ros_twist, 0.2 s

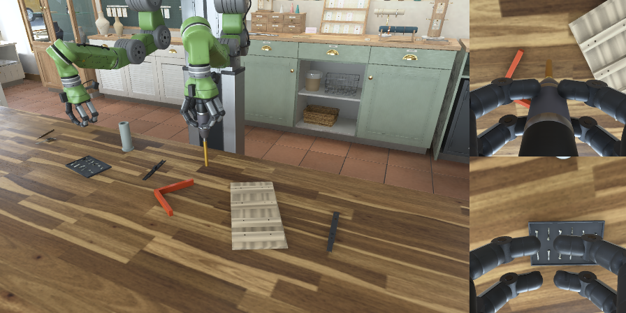R 488 -201 145, -9 1 -100, 20 98 0, 10, tips 18 -13 131, 18 13 131, -18 13 131, -18 -13 131. L 494 300 220, -1 0 -100, 9 100 0, 13, tips 19 15 129, 18 -14 129, -18 -13 130, -18 14 130. Base. Camera 1277 779 589, -80 -39 -46, -43 90 -1

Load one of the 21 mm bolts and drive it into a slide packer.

right_twist: {linear: {x: -0.004, y: 0.002, z: -0.151}, angular: {x: 0.00, y: 0.00, z: 0.00}}
right_gripper: {position: 0.010}
right_thumb: {thumb_x: 0.000, thumb_y: 0.000, thumb_z: 0.000}
right_index: {index_x: 0.000, index_y: 0.000, index_z: 0.000}
right_middle: {middle_x: 0.000, middle_y: 0.000, middle_z: 0.000}
right_ring: {ring_x: 0.000, ring_y: 0.000, ring_z: 0.000}
left_twist: {linear: {x: 0.000, y: 0.000, z: 0.000}, angular: {x: 0.00, y: 0.00, z: 0.00}}
left_gripper: {position: 0.000}
left_thumb: {thumb_x: 0.000, thumb_y: 0.000, thumb_z: 0.000}
left_index: {index_x: 0.000, index_y: 0.000, index_z: 0.000}
left_middle: {middle_x: 0.000, middle_y: 0.000, middle_z: 0.000}
left_ring: {ring_x: 0.000, ring_y: 0.000, ring_z: 0.000}
cmd_vel: {linear: {x: 0.000, y: 0.000}, angular: {z: 0.00}}
